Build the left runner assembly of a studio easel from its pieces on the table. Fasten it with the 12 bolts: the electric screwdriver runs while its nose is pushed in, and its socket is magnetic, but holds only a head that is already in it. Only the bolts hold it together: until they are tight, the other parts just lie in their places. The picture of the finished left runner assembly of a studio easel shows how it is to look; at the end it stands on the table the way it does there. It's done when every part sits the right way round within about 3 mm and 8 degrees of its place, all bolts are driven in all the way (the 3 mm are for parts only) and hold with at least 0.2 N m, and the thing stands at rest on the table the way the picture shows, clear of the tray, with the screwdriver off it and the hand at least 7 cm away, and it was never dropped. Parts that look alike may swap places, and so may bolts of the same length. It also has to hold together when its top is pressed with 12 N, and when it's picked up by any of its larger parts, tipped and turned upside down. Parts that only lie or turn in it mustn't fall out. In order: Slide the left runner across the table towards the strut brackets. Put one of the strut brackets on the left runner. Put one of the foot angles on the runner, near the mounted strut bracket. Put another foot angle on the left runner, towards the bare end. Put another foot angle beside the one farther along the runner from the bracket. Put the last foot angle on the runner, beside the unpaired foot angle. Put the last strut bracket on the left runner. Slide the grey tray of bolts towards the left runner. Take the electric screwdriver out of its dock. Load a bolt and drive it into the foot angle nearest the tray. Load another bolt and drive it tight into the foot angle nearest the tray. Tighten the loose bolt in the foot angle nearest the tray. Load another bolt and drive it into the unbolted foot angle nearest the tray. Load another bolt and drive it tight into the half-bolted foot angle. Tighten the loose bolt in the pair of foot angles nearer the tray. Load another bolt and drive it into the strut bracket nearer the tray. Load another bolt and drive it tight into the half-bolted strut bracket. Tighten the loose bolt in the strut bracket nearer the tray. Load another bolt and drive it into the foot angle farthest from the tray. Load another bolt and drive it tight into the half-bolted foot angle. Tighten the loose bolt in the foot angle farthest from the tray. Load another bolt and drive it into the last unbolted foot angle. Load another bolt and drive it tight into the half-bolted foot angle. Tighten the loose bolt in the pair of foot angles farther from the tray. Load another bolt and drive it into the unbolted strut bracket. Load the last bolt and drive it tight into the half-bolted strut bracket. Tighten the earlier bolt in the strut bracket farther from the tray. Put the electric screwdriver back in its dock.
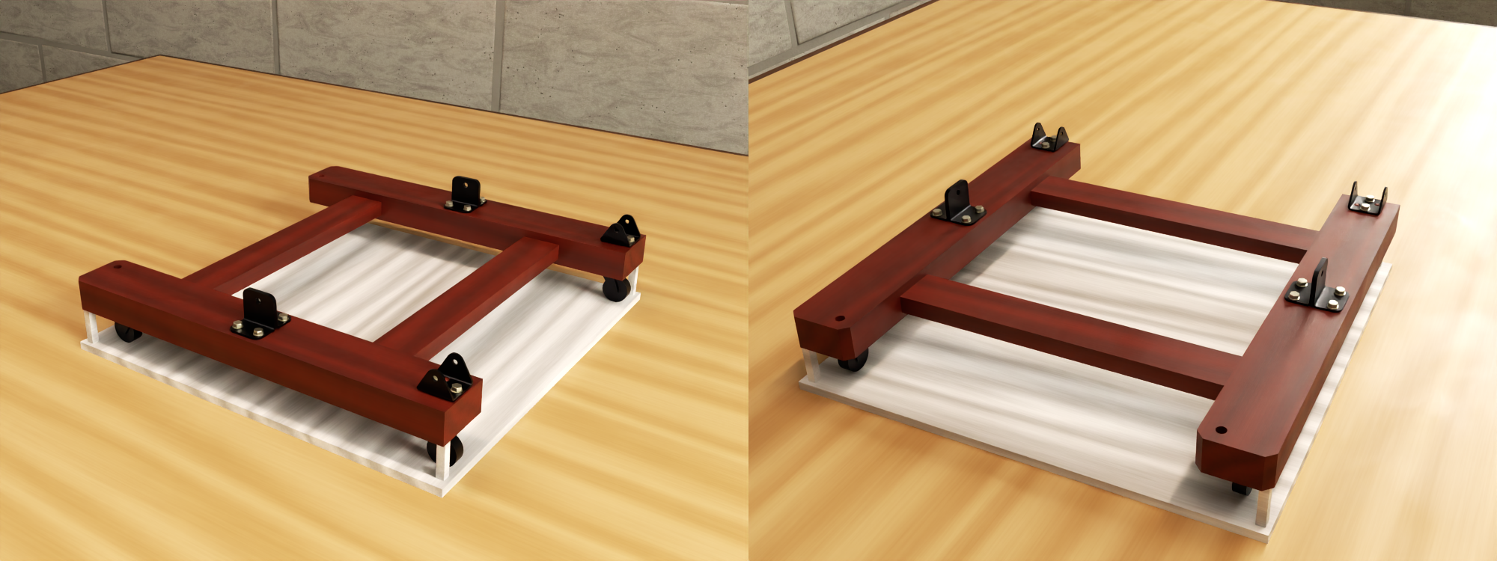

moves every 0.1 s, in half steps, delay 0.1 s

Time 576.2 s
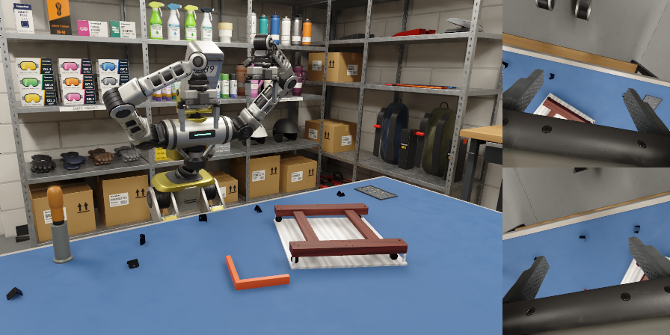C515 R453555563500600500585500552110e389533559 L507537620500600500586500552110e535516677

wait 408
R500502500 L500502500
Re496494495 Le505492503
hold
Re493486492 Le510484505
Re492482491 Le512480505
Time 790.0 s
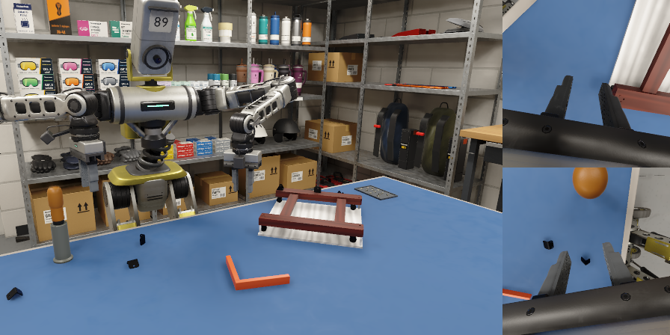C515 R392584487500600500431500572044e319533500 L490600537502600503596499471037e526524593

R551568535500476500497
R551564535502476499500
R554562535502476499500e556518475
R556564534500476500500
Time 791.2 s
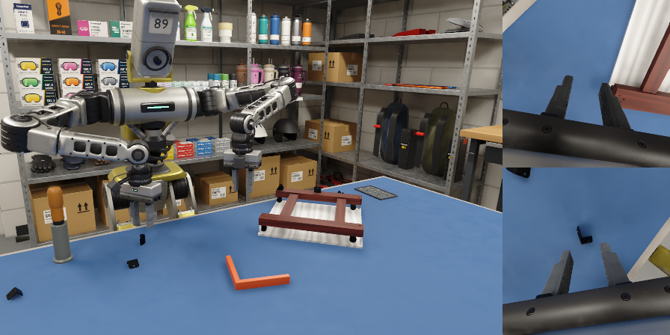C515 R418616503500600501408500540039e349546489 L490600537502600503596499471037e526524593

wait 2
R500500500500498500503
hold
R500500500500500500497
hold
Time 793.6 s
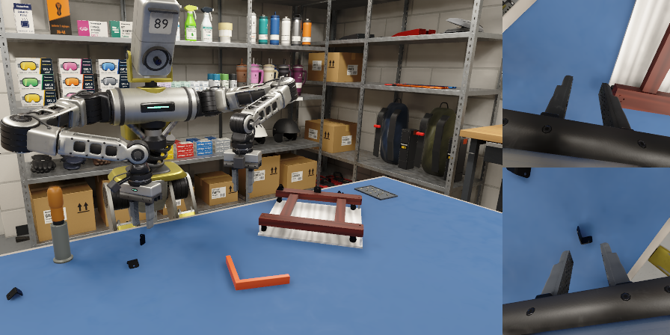C515 R418616503501600500408500539039e349546489 L490600537502600503596499471037e526524593

hold
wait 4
R500502500498500501503
R500510500
R499520498500500500497
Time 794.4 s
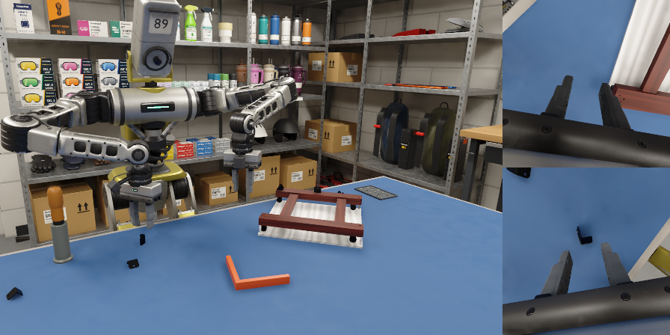C515 R418616503500600500408500539040e349546489 L490600537502600503596499471037e526524593

R499532498500498500500
R498540501
R500540503500498500497
R500532503
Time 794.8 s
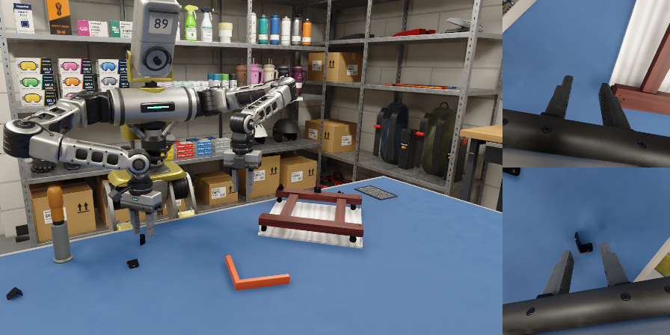C515 R418624503500600500408500539034e350550489 L490600537502600503596499471037e526524593

R500522503
R500512500
hold
hold
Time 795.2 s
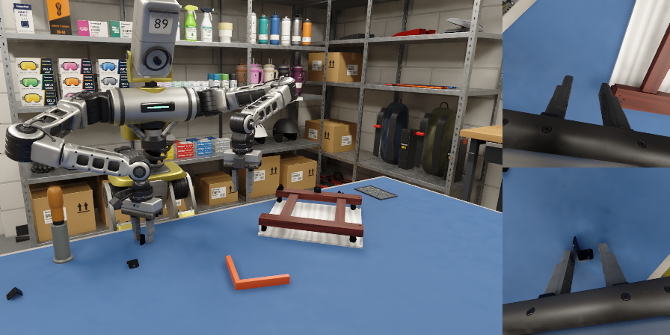C515 R418628504500600500408500538034e350552489 L490600537502600503596499471037e526524593

R500500500500500500497
hold
R500500500500500500497
hold
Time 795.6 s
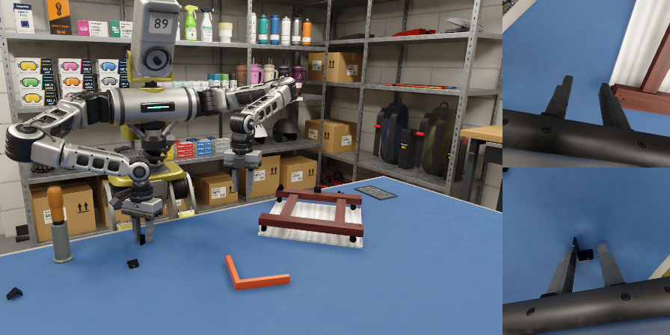C515 R418628504500600500408500538028e350552489 L490600537502600503596499471037e526524593

R500500500500500500497
hold
R500500500500500500497
hold
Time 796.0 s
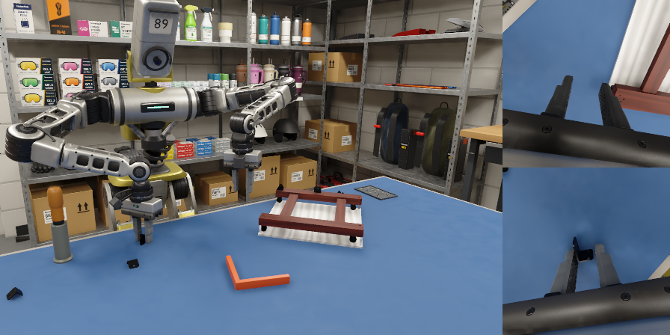C515 R418628504500600500408500538022e350552489 L490600537502600503596499471037e526524593

R500500500500500500497
hold
R500500500500500500497
hold
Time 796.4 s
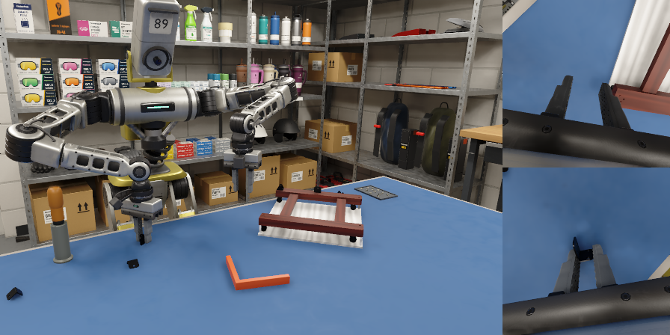C515 R418628504500600500408500538018e350552489 L490600537502600503596499471037e526524593

R500500500500500500497
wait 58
R500496500 L499498498
R500490500 L492488497500498500500
R500480500 L482476492500496500500
R503466500500498497500 L471460485498492501500
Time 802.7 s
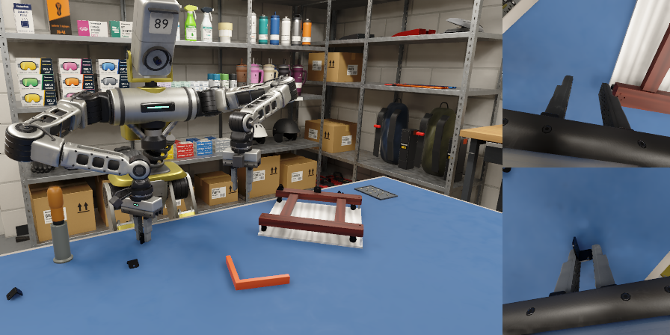C515 R418626504500600500408500538018e350552489 L489598536502600503596499472037e526524593

R510454499499494493500 L462444480498488501500
R523452496497486484500 L452432475498486501500
R534460494496476474500 L445426474500484503505e471458464
R546466492493464464500 L441424472501484502500
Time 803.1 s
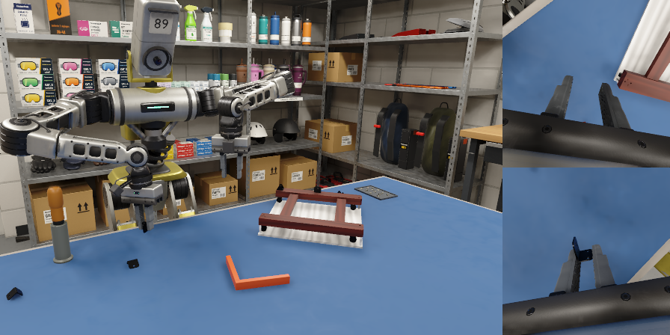C515 R422617503509600499405509531018e348548489 L480585531501600502598500482040e522519588

R553470491487458458500 L441424472500484500497
R556470491485454455500 L442424473497484500500
R554464492479454455500e468498506 L445422474498486501500
R551454495476454454500 L445420474498486501500e452456473
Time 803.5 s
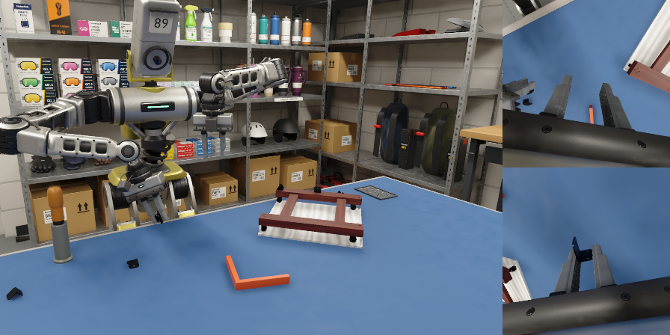C515 R433610501541591497409541497018e342548490 L467568525501600502600500494039e514509580

R548446498472456456500 L444420472498484501500
R543440500466458455500 L444422472497484500500
R535438501463458455500 L445428471499484498505
R531432502462458456500 L447426472500484500500
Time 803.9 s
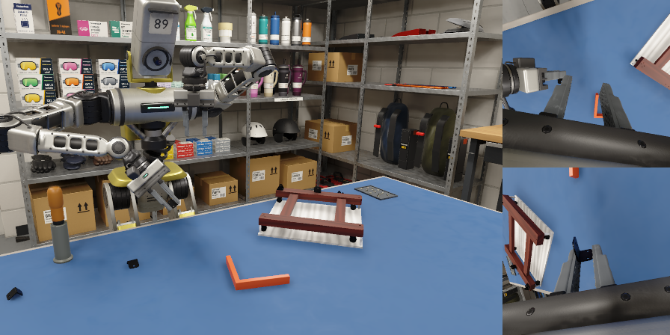C515 R443597501570571496435562456018e335547492 L454550519500600501600500506039e503500574

R525430507459462456500 L449434475498486501500e443466481
R519424513455464457500 L456458480498490501497
R513424518452466457500 L467484484499492498500
R509426519453470459500 L482510489
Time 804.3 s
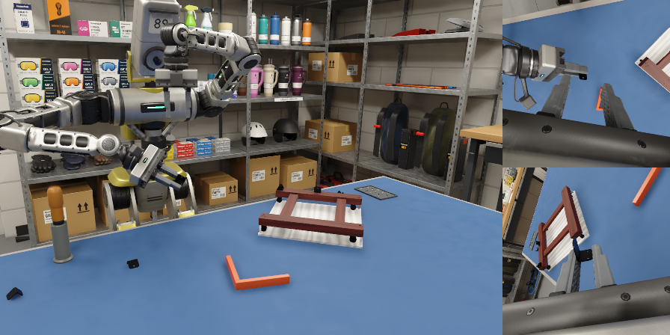C515 R448581503590544500473556422018e329547495 L444538514500600501599500515041e491493569

R501428523455472460500 L493528495498498501500
R494430524455474460500 L499528498
R488434526456478462500 L500518500
R485442526458482465500 L500508500
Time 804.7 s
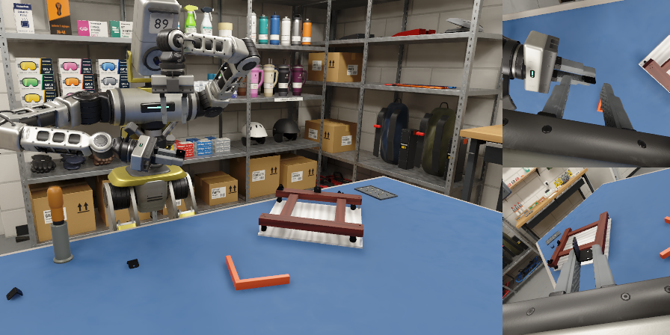C515 R448565508598516509504527404018e323547498 L442543513500600500599500517041e490495567

R484452522465484472500
R488464516476488481500e488488505
R492478509487494488500
R497492503495498494500
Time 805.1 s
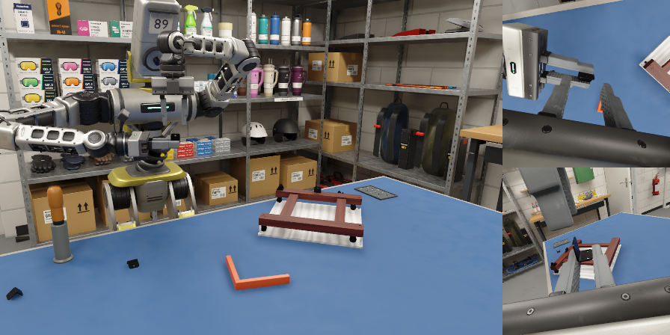C515 R445556512598501517517502402018e319547500 L442544513500600500599500517041e490495567

hold
hold
hold
R500500500
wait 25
L500502500
L499506498500498500500
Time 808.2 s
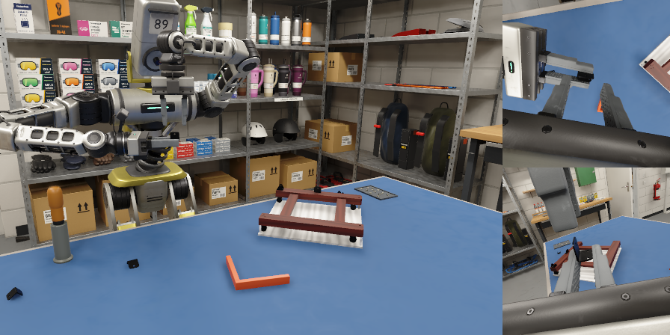C515 R445555512598500518518500402018e319548501 L442544513500600500599500517041e490495567

L499512498
L497522500
L497528500500498500500
L500528500e503502497
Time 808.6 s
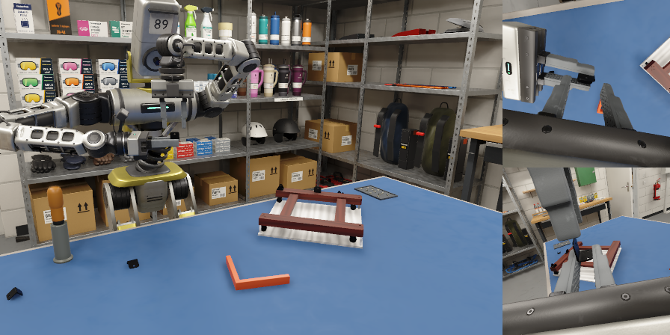C515 R445555512598500518518500402018e319548501 L442546513500600500598500518041e491496566

L500524503
L500516500
L502510499
hold
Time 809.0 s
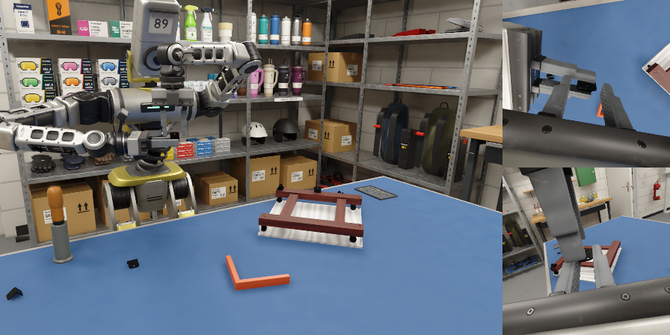C515 R445555512598500518518500402018e319548501 L442552513500600500598500519041e491497566

hold
L500500500500500500497
hold
L500500500500500500497
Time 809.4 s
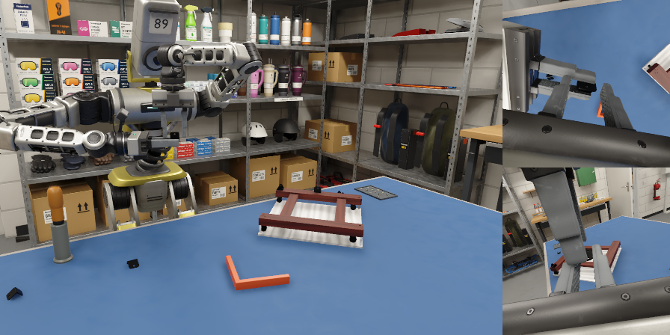C515 R445555512598500518518500402018e319548501 L442552513500600500598500519038e492497566

hold
L500500500500500500497
hold
L500500500500500500497
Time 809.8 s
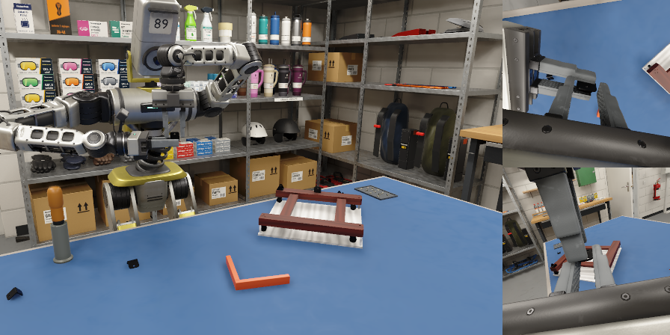C515 R445555512598500518518500402018e319548501 L442552513500600500598500519032e492497566

hold
L500500500500500500497
hold
L500500500500500500497
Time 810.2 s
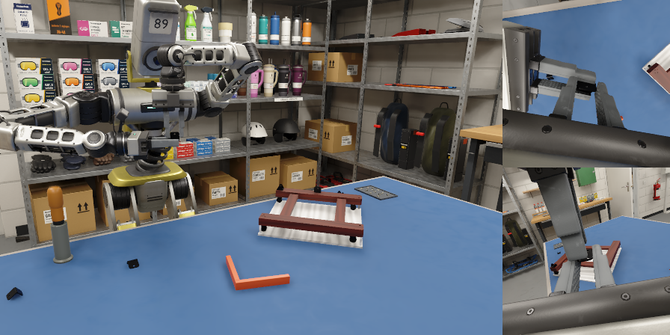C515 R445555512598500518518500402018e319548501 L442552513500600500598500519026e492497566

hold
L500500500500500500497
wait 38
R500500500500500500514
hold
L500498500
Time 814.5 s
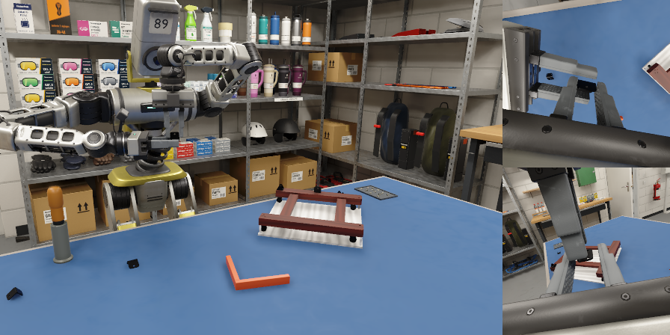C515 R445555512598500518518500402032e319548501 L442552513500600500598500519025e492497566

R492500499 L500492500
R482500497 L502484499
R467502492500502500500 L508480501
R457506487498504504504 L521480500500502500500
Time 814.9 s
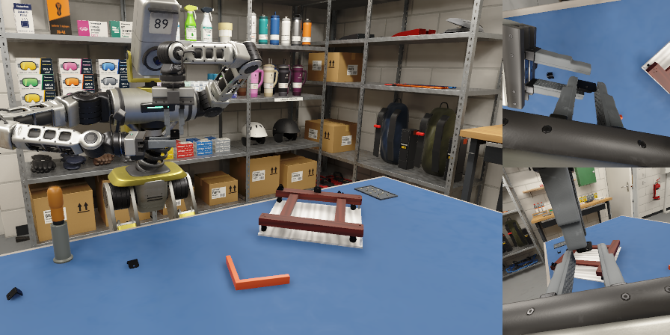C515 R442555512598500517517500402032e317546502 L442550513500600500598500519025e491497566

R455522478499512517500e460460530 L541494499500506500500
R461540468500520527500 L558514497500508500500
R472554458500528537500 L568530499500508500500
R482562452501536544500e500468500 L567534500500510500500
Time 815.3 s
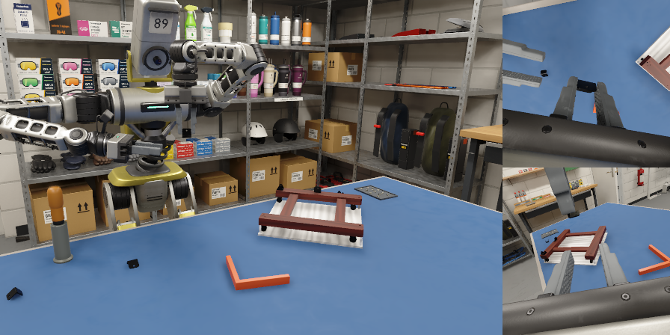C515 R432562506599515506506502400036e308539508 L452550513500600500599500514025e496498568

R487568448504540550500e515486487 L572538501502510499500
R485584447509542556500 L579546500502510499500
R485588444514546559505 L585550500500512500500e543532528
R483586444520550559500 L589550499500512500500
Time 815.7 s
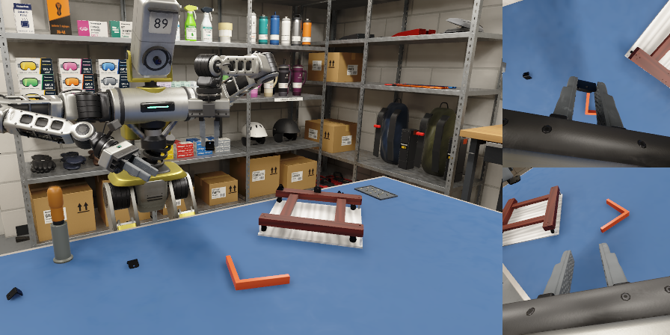C515 R429578494583552479474503404036e311535506 L469560513500600500600500506025e506505573

R478584445524550558500 L589548499499512498500
R474584446530550556500 L587548499499512498500
R474580449535550552500e593478461 L585548500500510500500
R475578453539548548500 L587546499500510500500
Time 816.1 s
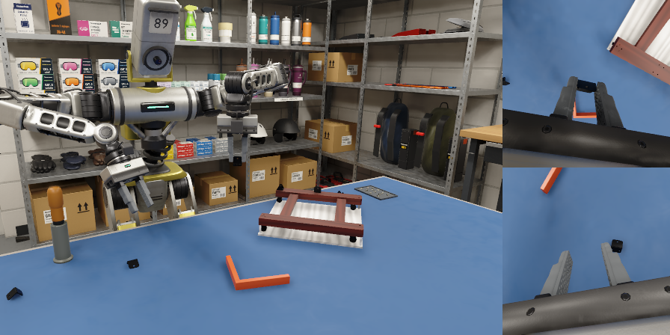C515 R424597482542586470438503421041e329530494 L489571512500600500600500497025e515512579

R480572459542546543505 L588546497500512500500
R482568468542542535500 L588548497500512500500
R486554475534534526497 L588546497499512498500e512526511
R490536482523524517500 L587544499499512498500
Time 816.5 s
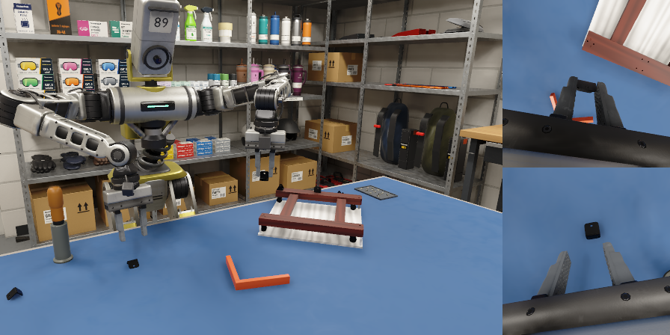C515 R420613474507599492415502447046e348531489 L508581512499600500599501488025e520520582

R496518490514514509500 L585544500499510498500
R499506496 L588546500499510498500
L585548503500512497500
R499500498 L575550501500510497500
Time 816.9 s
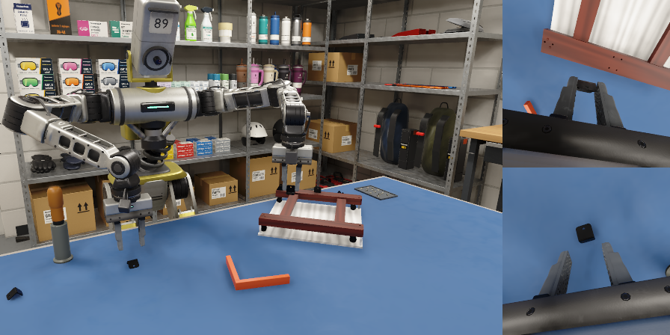C515 R419616472501600500411501455043e354535488 L528591512500600500598500480025e522526583

L558548500500508500500
L540546500500506500500
L521538500e496514493
L509526498
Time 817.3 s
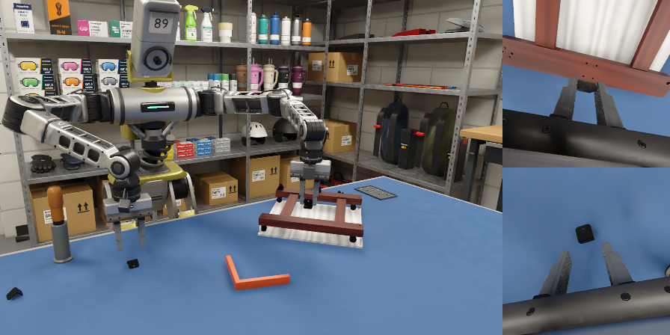C515 R419616472501600500411501455043e353535488 L539602512500600500597500474025e522534581

L502514499499500498500
hold
L500500500
hold
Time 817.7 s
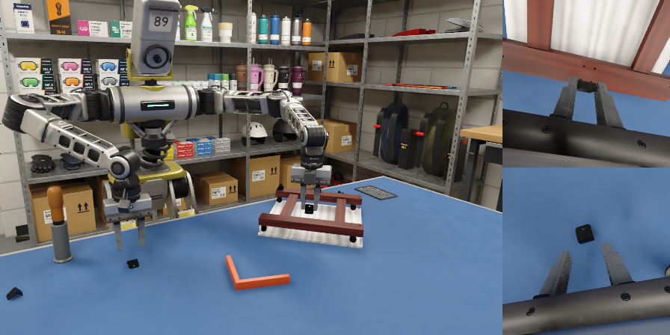C515 R419616472501600500411501455043e354534488 L540605512500600499597499474025e521535580

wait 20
L502502499
L500506497
L500514497498500501500
L502522499
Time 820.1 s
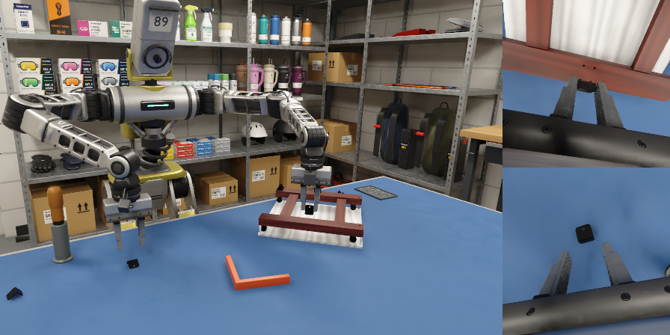C515 R419616472501600500411501455043e354534488 L540606511500600499597499474025e521535580

L500526500
L500522497
L502518499
L500512500
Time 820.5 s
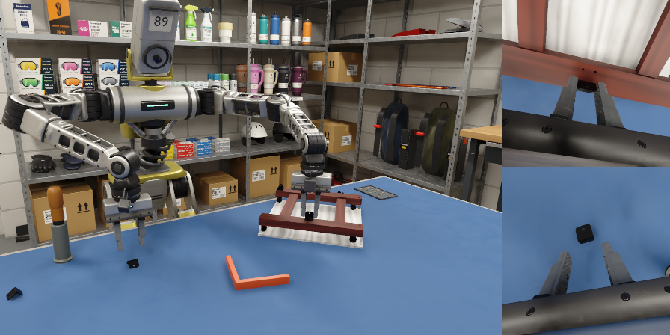C515 R419616472501600500411501455043e354534488 L540611511500600499597500474025e521538579

hold
hold
hold
hold
L500500500
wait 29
L503500500
hold
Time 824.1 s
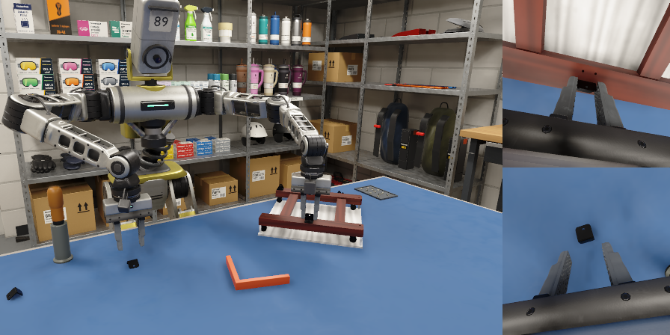C515 R419616472501600500411501455043e354534488 L540612511500600499597500474025e520539579

hold
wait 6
L500500500498500501512
hold
hold
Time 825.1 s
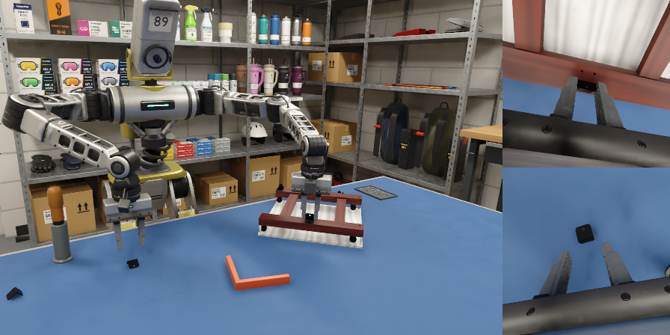C515 R419616472501600500411501455043e354534488 L540612511500600498597500474033e521539579

hold
L500498500
L502492499
L502482499
L499472498
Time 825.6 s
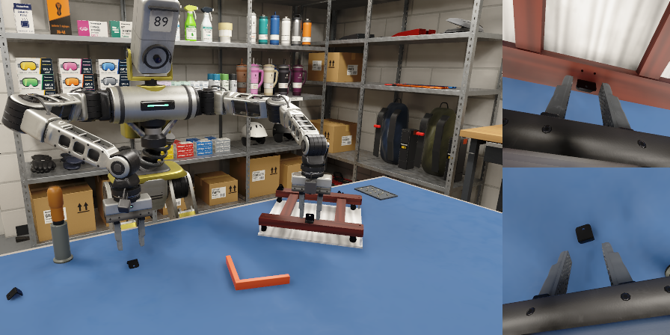C515 R419616472501600500411501455043e354534488 L540611511499600498597500474037e521539579

L497466500
L498464501
L500468500
L500476500
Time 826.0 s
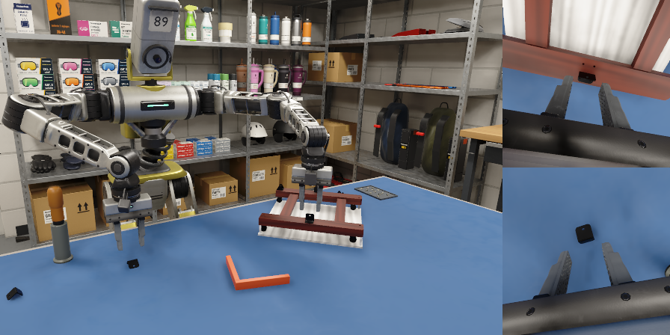C515 R419616472501600500411501455043e354534488 L540604511500600498597500474037e521536580

L498486501
hold
hold
hold
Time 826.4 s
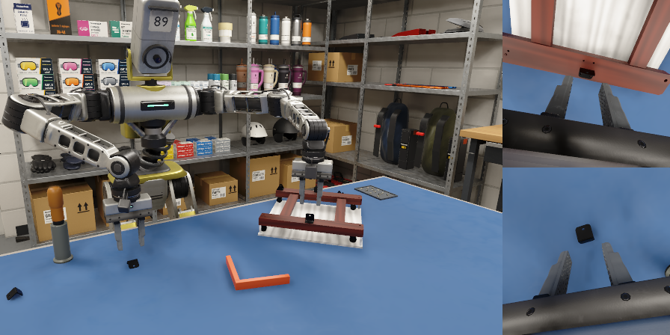C515 R419616472501600500411501455043e354534488 L540601511499600498597500474037e522534581

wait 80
R500506500
R498514501500496500503
R497524503500492500500
R495534504498490501497
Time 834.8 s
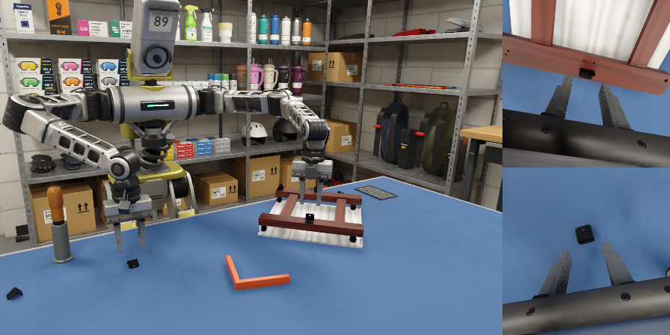C515 R419618472501600500411501454046e354535488 L540601511499600498597500474037e522534581

R497538503498492501500
R500536500500496500500
R500528500
R500516500
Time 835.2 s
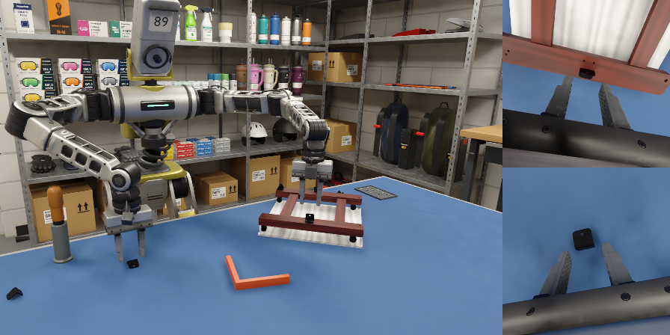C515 R418626472500600500414500449043e355538487 L540601511499600498597500474037e522534581

R500508500
R500502500500500500503
hold
R500498500500500500497
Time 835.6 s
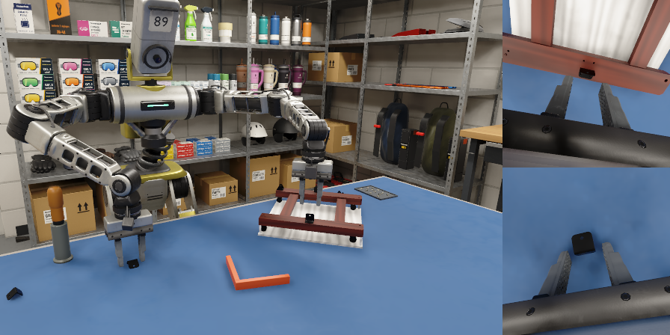C515 R418628472500600500414500449046e356540487 L540601511499600498597500474037e522534581

hold
hold
R500500500500500500497
hold
